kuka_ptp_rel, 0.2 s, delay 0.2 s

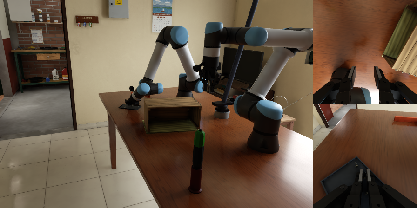R joints 9 31 125 156 143 -90, 538 -402 27, 12 -79 -60, -99 -16 0, 6. L joints 1 -31 119 88 90 9, 329 280 300, -1 0 -100, 14 -99 0, 39. Camera 963 1176 561, -36 -88 -31, -93 37 2

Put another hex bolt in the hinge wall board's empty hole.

R: PTP_REL {A1 0.01, A2 -0.39, A3 -0.01, A4 -0.40, A5 0.00, A6 0.01}
R: GRIP(0.1)
